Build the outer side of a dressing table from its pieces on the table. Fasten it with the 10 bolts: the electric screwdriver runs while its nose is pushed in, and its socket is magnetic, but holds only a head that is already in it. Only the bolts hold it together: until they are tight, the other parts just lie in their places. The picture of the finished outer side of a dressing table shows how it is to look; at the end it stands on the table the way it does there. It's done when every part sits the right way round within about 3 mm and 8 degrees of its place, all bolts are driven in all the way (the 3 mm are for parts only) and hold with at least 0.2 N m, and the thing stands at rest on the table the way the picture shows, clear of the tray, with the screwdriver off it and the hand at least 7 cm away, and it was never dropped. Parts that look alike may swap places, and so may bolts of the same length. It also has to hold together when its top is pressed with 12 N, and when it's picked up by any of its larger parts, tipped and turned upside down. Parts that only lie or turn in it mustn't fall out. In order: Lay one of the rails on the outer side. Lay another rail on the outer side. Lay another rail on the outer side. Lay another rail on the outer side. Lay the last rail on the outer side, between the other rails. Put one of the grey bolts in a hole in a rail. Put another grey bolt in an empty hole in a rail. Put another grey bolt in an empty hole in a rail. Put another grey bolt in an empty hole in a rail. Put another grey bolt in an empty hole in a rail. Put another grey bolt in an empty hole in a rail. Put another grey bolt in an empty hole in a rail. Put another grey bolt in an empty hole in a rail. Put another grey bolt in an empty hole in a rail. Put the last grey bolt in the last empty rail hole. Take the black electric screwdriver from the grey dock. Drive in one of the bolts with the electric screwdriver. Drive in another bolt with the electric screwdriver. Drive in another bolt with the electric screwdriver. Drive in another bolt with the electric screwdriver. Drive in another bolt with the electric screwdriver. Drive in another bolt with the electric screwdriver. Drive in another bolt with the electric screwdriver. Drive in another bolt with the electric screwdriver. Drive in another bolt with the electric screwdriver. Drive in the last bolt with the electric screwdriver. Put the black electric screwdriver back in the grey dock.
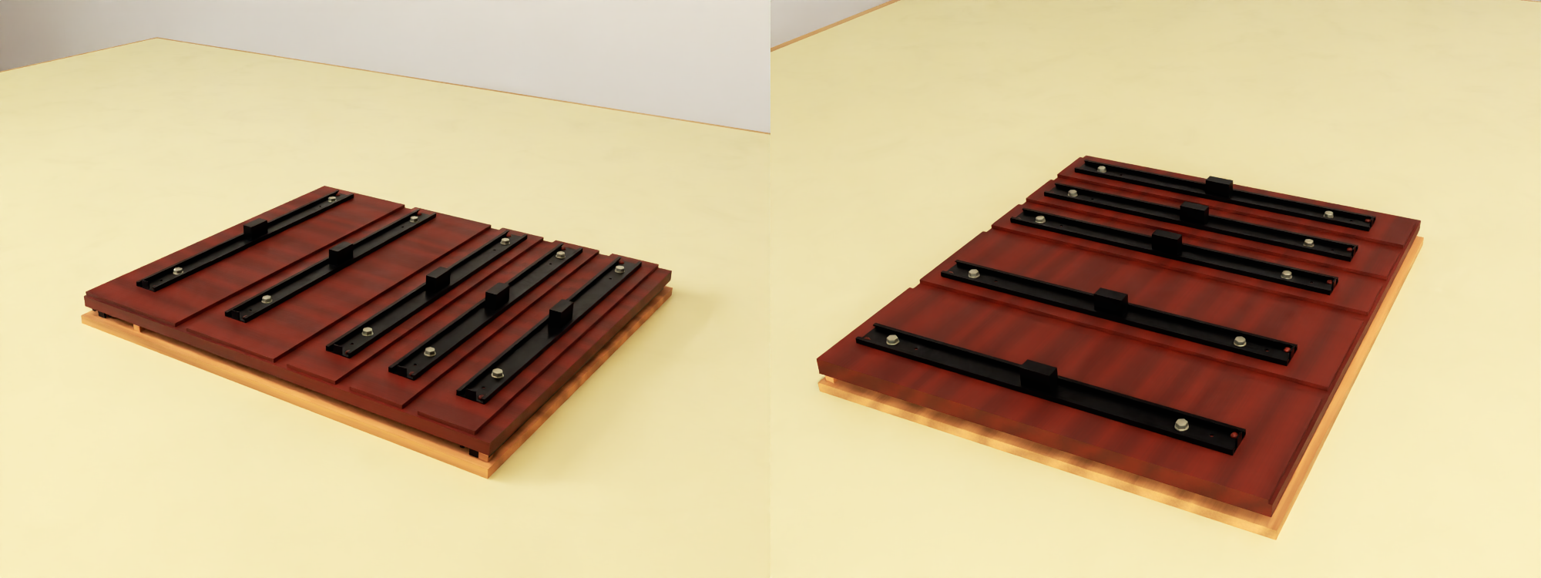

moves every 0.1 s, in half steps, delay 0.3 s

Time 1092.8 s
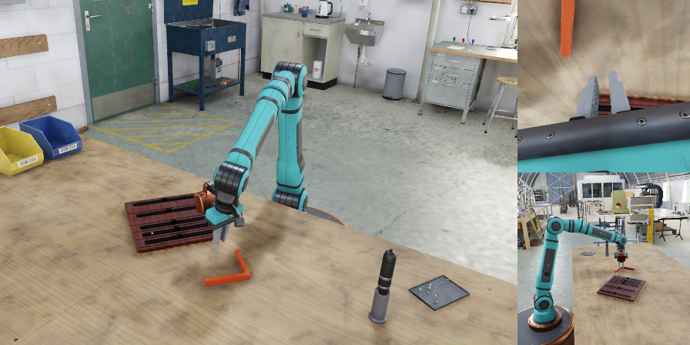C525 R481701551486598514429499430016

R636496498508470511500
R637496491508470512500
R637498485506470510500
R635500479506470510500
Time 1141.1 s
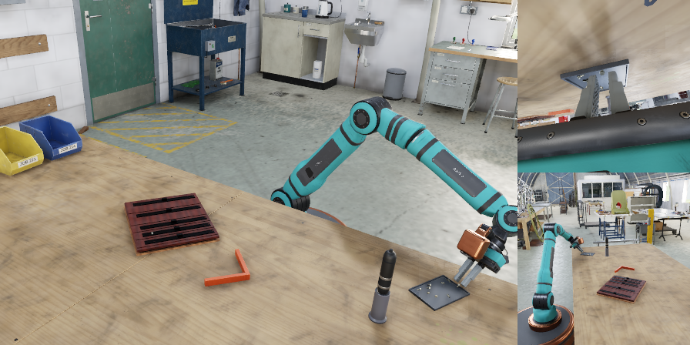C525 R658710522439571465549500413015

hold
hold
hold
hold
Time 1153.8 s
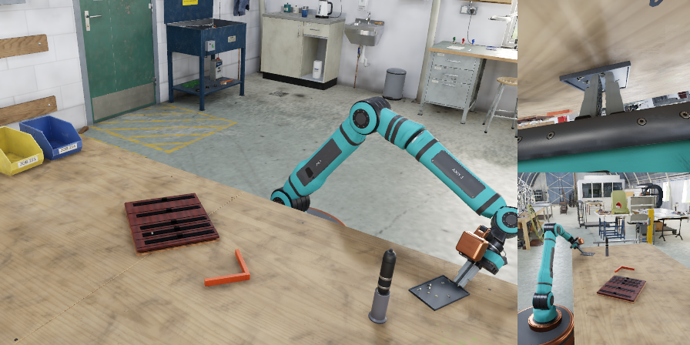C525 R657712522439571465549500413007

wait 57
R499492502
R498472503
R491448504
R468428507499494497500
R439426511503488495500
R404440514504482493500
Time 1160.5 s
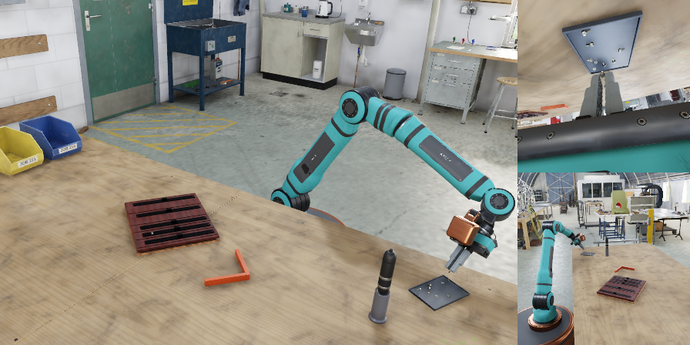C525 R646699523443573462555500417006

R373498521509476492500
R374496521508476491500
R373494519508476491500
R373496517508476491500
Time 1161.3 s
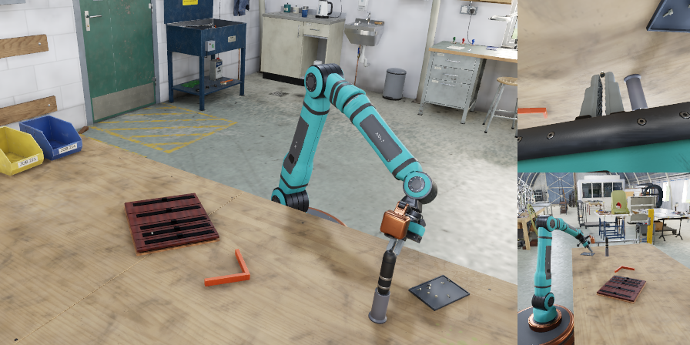C525 R603698529464583457577501436006

R373494520510476493500
R369498522510476494500
R366500525511476496500
R366500529512476496500
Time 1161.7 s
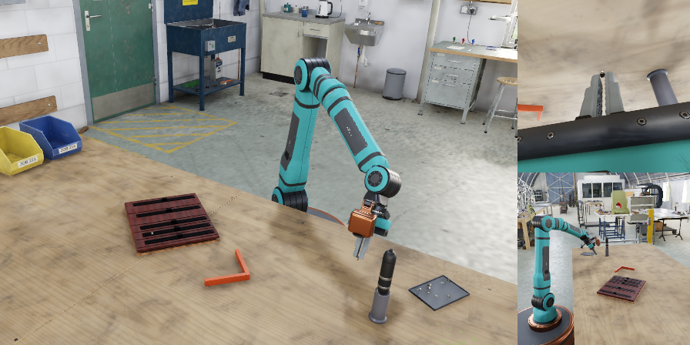C525 R581699532474587459585501448006

R368496527512476496500
R369494526512476497500
R369494523512474497500
R370494522512474498500
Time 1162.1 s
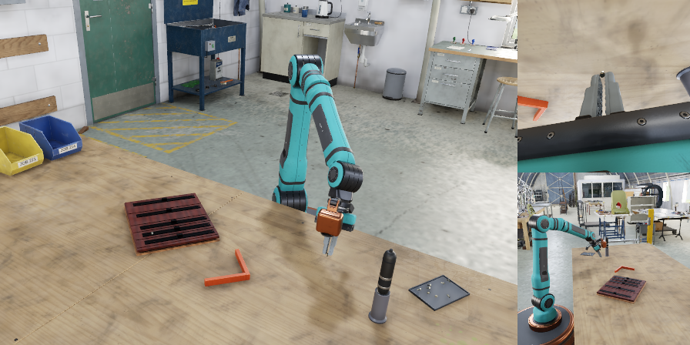C525 R559699536483591462592501461006

R371496522512476498500
R373496522512476499500
R374496524512476499500
R370498524512476500500
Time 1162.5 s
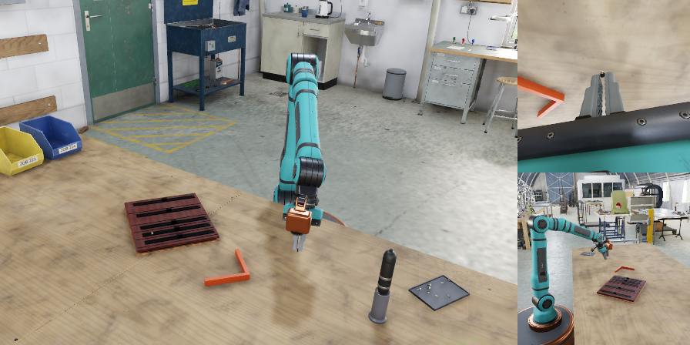C525 R538699540491594467597500475006

R368502523512476500500
R364502525514476502500
R364502526514476503500
R365500529514476503500
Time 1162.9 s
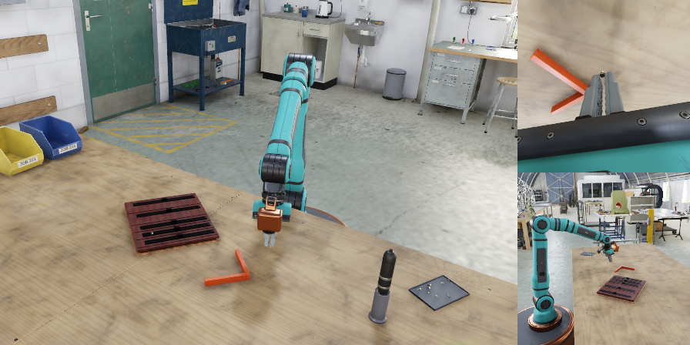C525 R519699543497596472599500488006

R368498528512476502500
R369500529514476502500
R368500526514476503500
R365502523514476503500
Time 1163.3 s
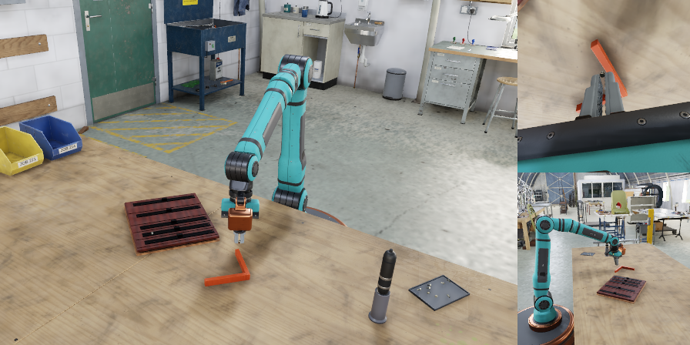C525 R494699548501598480600500504006

R362500520514476504500
R360502523513476504500
R360502526513476507500
R359504527513474507500
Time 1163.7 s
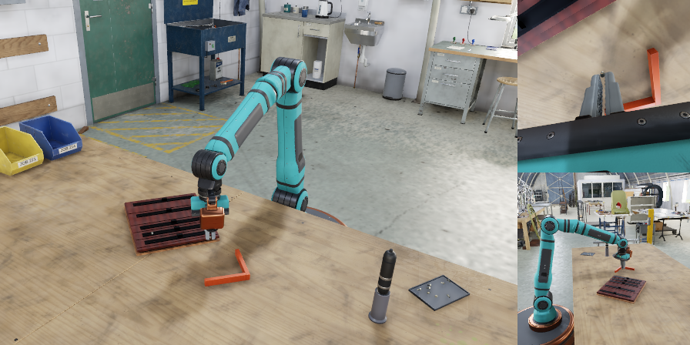C525 R471700552503599488598499518006

R364504526513476506500
R375506522511478506500
R395512519511482506500
R428518512507486505500
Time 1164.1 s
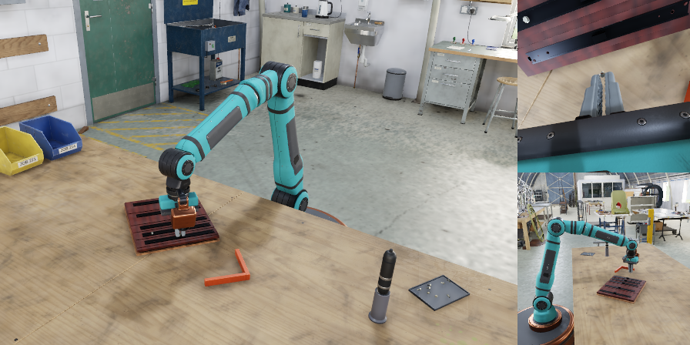C525 R447700556502600495594500533006

R461522505505492504500
R485522500
R498516499
R503510499
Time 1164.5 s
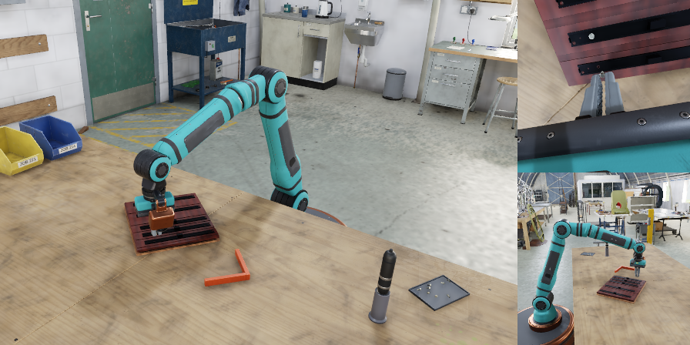C525 R431702559501600500591499542006

R503506499
hold
hold
hold
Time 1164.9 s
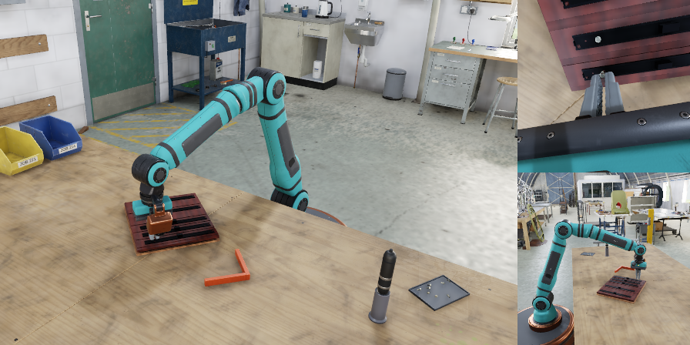C525 R429706558500600501590500543006

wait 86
R502500501503500499500
R504502500504500497500
R505504498
R504504500
hold
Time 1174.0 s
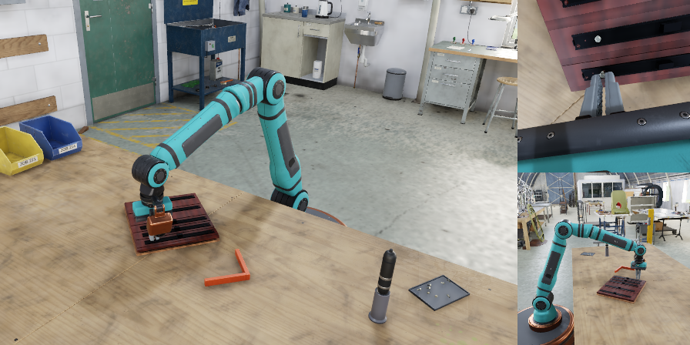C525 R429706558500600501590500543006

R502502501
hold
R500500500
hold
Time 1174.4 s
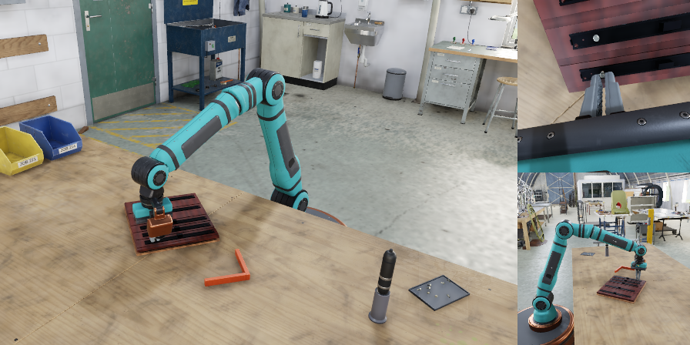C525 R430707558501600502590498543006

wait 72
R502496501
R502494501
hold
hold
R502498501
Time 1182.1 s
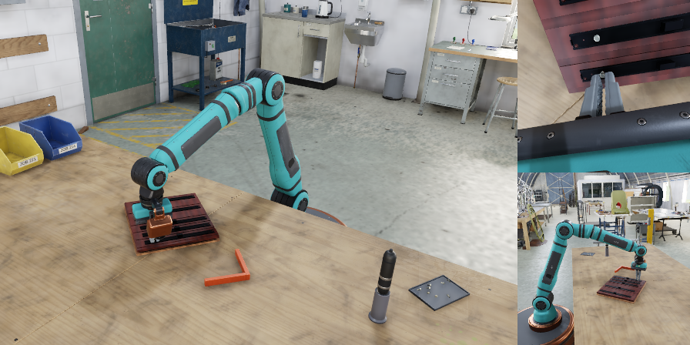C525 R430708558501600502590498543006

R502500501
R502502501
hold
R502500501
hold
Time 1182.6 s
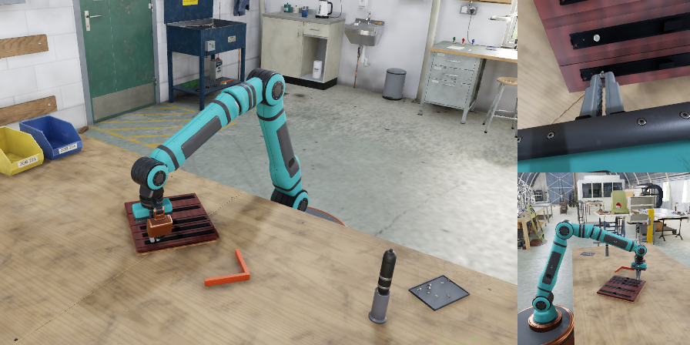C525 R430707558501600502590498543006

hold
R502498501
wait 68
R502498501
R502500501
R502502501
R502502501
R502502501
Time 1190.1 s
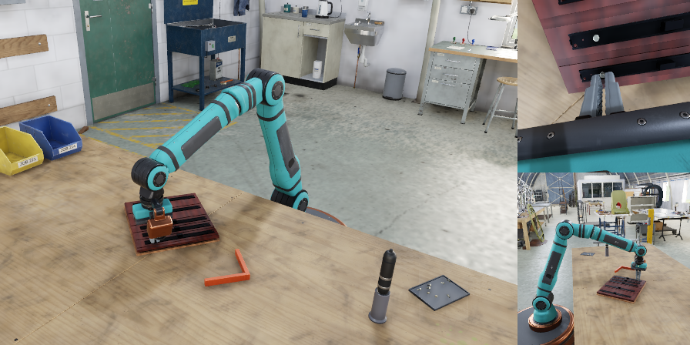C525 R430708558501600502590498543006

R502500501500498500500
R504500500500484500500
R504498500502466501500
R505498503502438501500
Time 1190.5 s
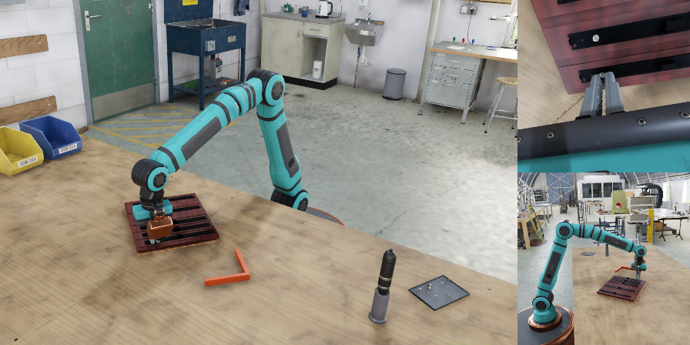C525 R430709558501600502590498543006

R507498504502416501500
R507498505500410500500
R506498505500418500500
R504498505501426502500
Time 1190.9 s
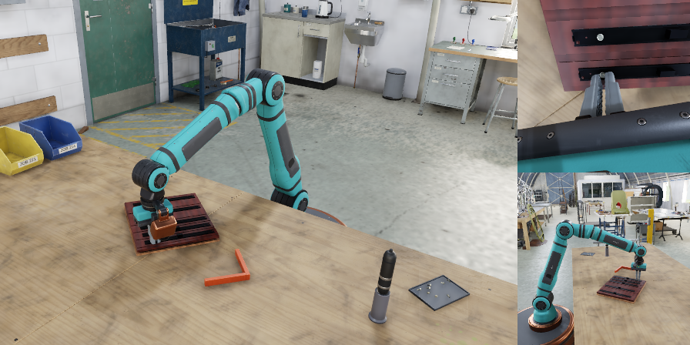C525 R430709558500600503582498557006

R503498505501430502500
R503498505501430502500
R502498506500430500500
R501498506500432500500
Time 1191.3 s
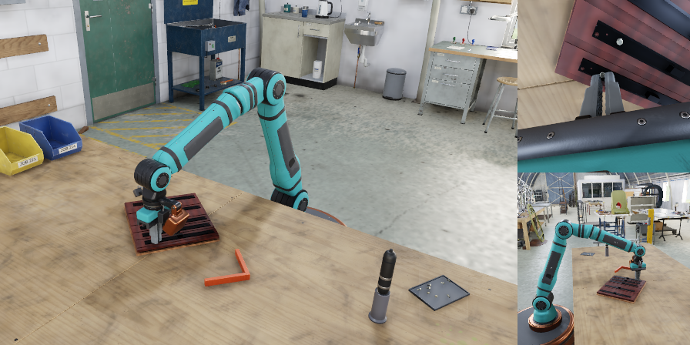C525 R431709559499600503544498590006

R501498504500430502500
R500500504502418502500
R500500506502408502500
R501500504502416500500
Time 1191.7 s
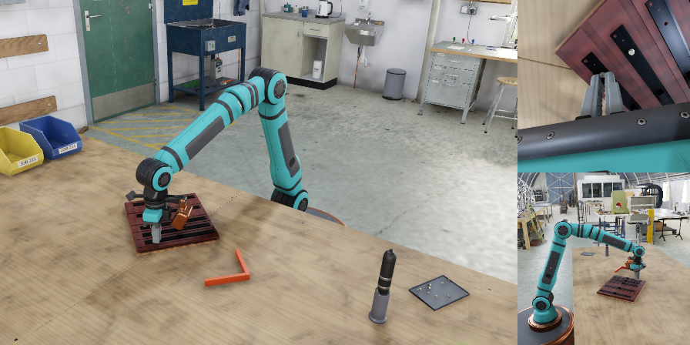C525 R431709559498600502504498600006

R501500504500436500500
R501500503500474500500
R503502499500512500500
R504502498500550500500
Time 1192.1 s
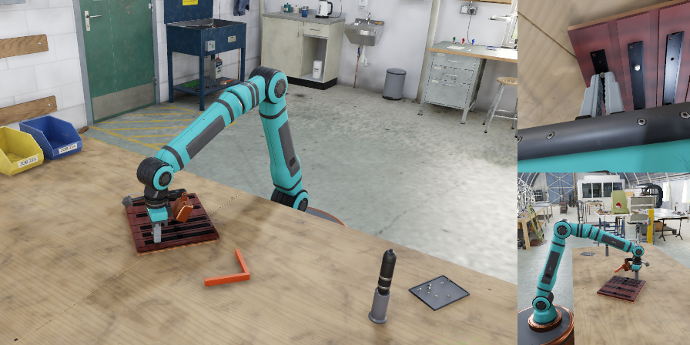C525 R431709560497600501456498590006

R505502496498578499500
R505502496498600499500
R502502494498614499500
R501502494498620498500
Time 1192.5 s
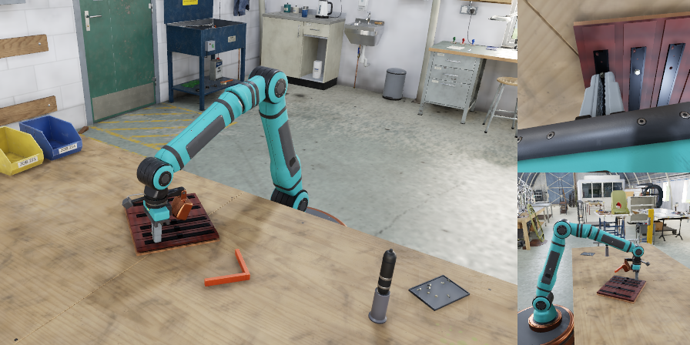C525 R431709560497600501454497589006

R500502494498622498500
R499500494498624496500
R498500494497624497500
R495500496496624497500
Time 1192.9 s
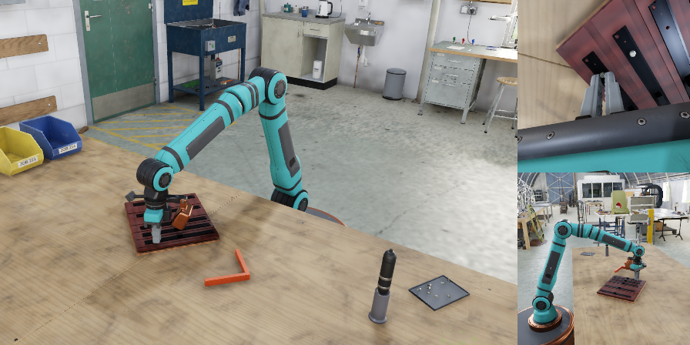C525 R431709559498600503513497599006

R495500497497624500500
R494500498499624499500
R494498499498624499500
R494500500498624499500
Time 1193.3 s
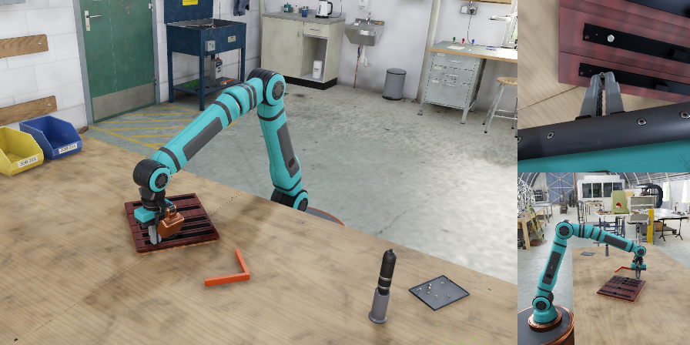C525 R431709558500600503575498566006

R494500501498624500500
R494500502498622498500
R494500503498622498500
R495500504497622499500
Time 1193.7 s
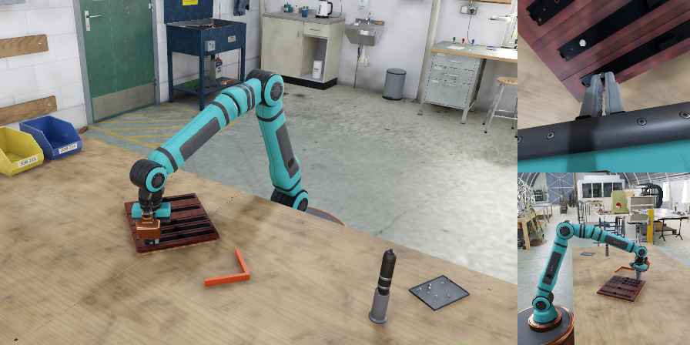C525 R429709558502600502600498510006

R496502505500624500500
R497502505499624498500
R497502507498622499500
R499500506498622499500
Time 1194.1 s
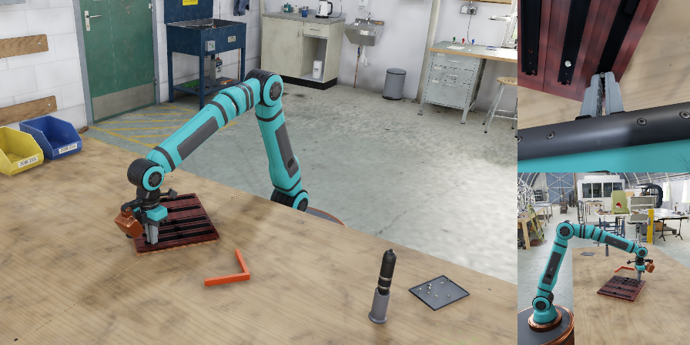C525 R428709558503600500576498435006

R500500506498622499500
R503500507498624498500
R504500508498624498500
R506500507500624498500
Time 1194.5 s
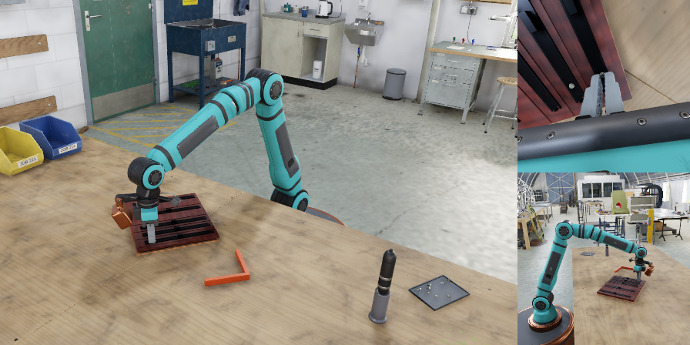C525 R427709559502600498514498401006

R506500508499622498500
R507500507499622498500
R510500507499622499500
R511500506498624499500
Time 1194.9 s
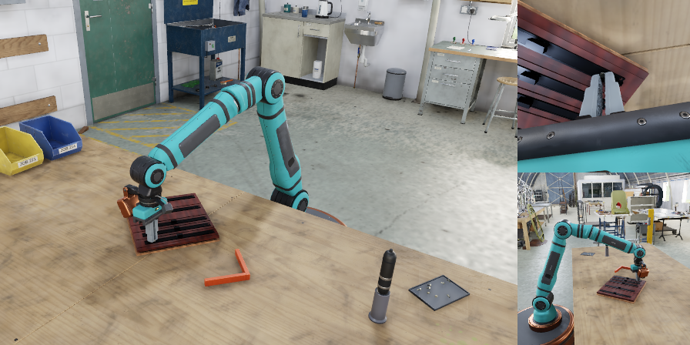C525 R428709561501600497453498412006

R510498503499622497500
R510500503499614498500
R508500501498604498500
R506500500498582498507
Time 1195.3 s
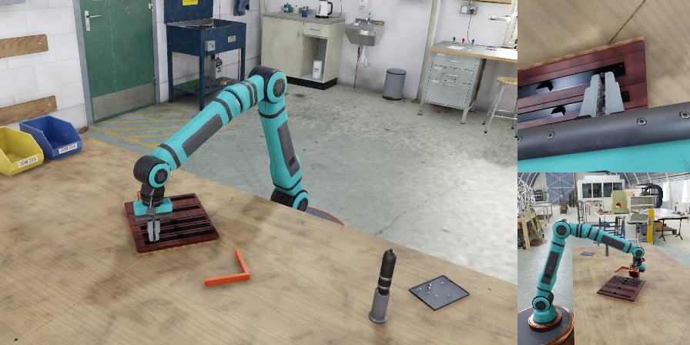C525 R429709562498600498404497473007

R504500499500560498500
R503500501499534498500
hold
hold
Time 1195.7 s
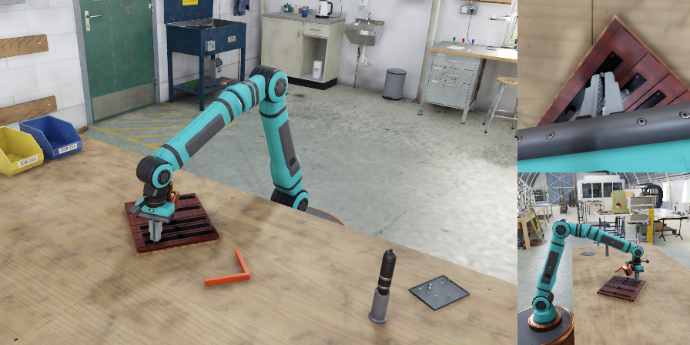C525 R430709562497600499406498534006

hold
hold
hold
hold
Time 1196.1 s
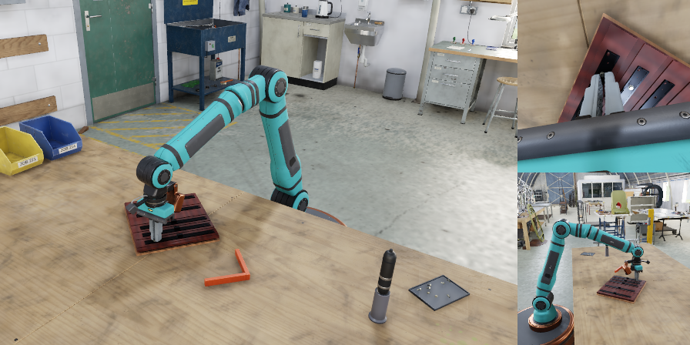C525 R430709561498600499412499548006

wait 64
R501498502
hold
R501496502
hold
R501496502501500502509
hold
R500498500501500502514
R500498500500500500503
R502498499500500500497
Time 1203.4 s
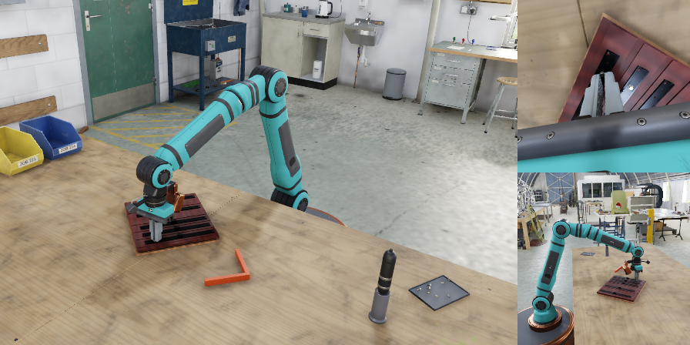C525 R430709562498600499412498548006

R503498501500500500504
hold
hold
hold
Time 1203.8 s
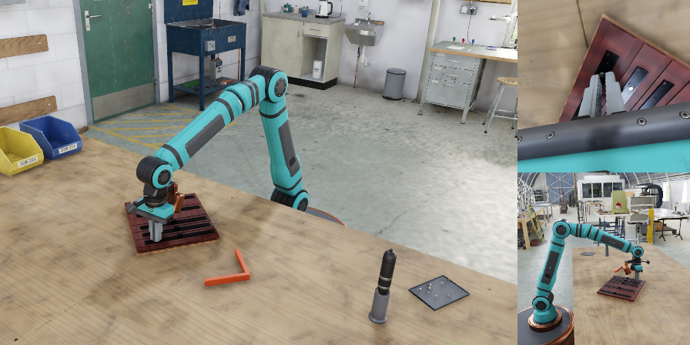C525 R430709561497600499412498548014

hold
hold
hold
hold
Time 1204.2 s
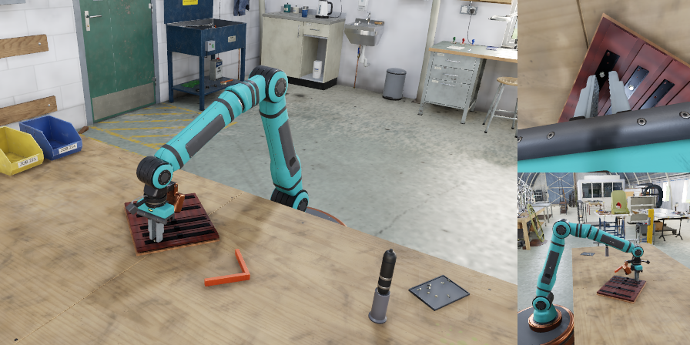C525 R430709561497600499412498548016

hold
hold
hold
hold
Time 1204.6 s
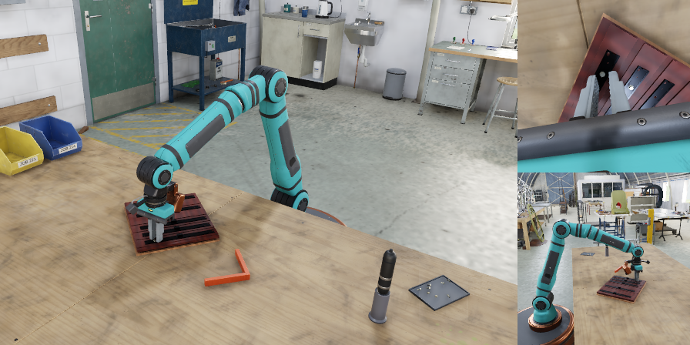C525 R430709561497600499412498548016

hold
hold
hold
hold
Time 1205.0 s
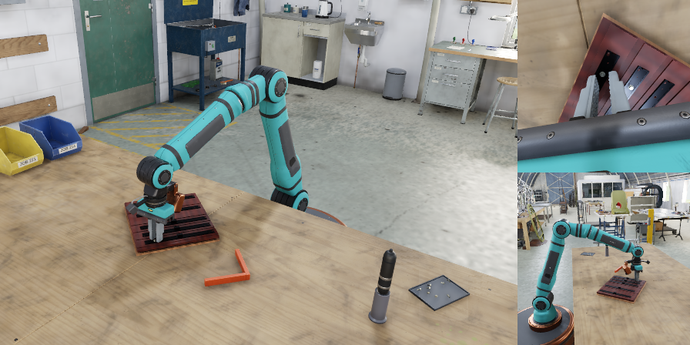C525 R430709561497600499412498548016

hold
hold
hold
hold
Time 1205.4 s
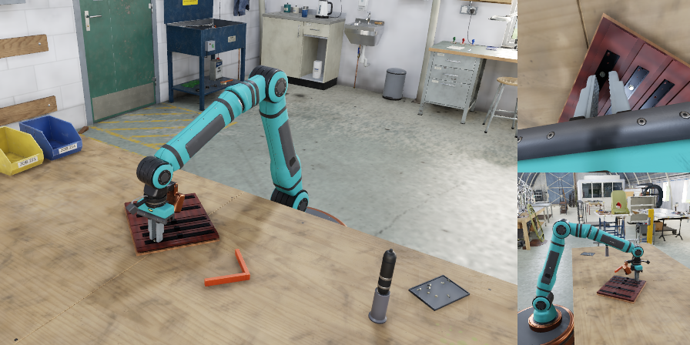C525 R430709561497600499412498548016

hold
hold
hold
hold
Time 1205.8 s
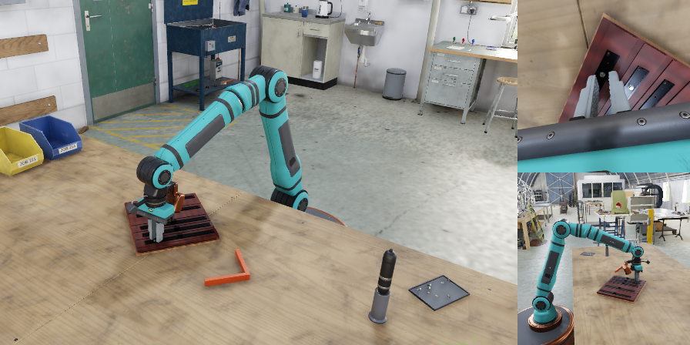C525 R430709561497600499412498548016

hold
hold
hold
hold
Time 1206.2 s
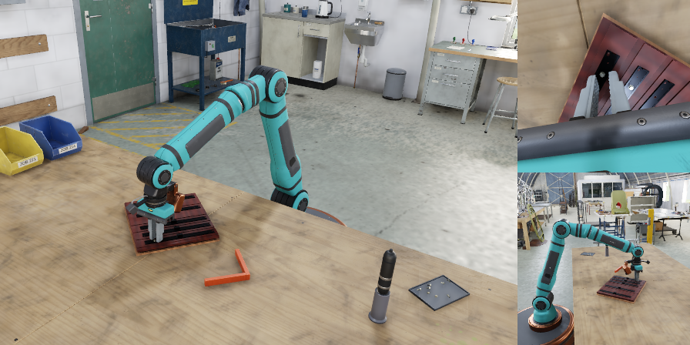C525 R430709561497600499412498548016

hold
hold
hold
hold
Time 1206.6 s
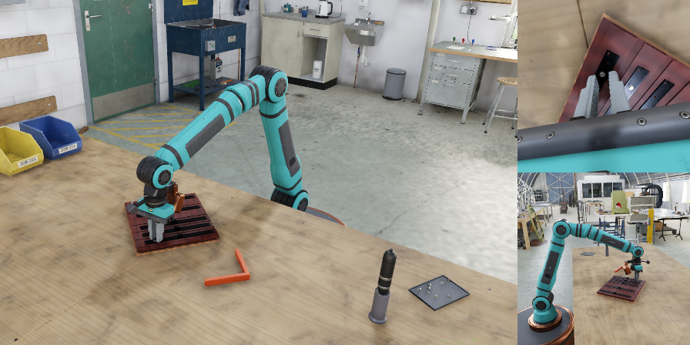C525 R430709561497600499412498548016

hold
hold
hold
hold
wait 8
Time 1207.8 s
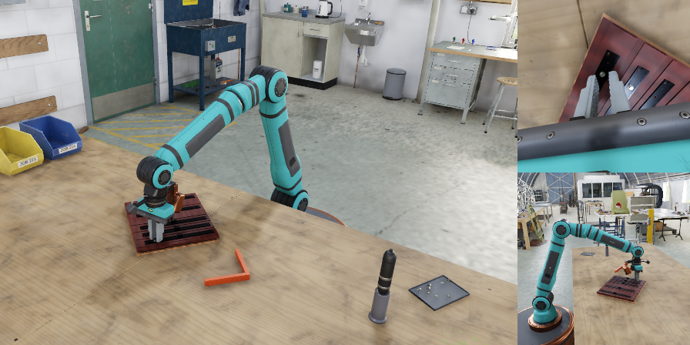C525 R430709561497600499412498548016

hold
hold
hold
hold
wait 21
